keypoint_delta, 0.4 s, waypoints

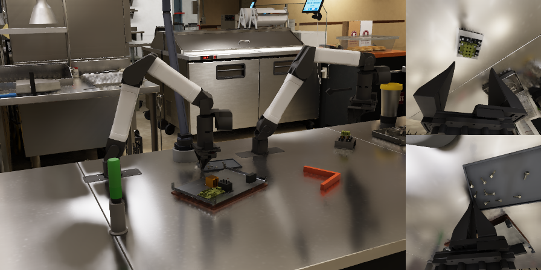R -12 532 1512, -1 100 -2, 96 1 28, 3. L 600 425 1771, 5 99 10, 43 -12 89, 74. Camera 1307, 0 26 96, 100 2 0

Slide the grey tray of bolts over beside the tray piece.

R549500535501500506494500491 L500500500
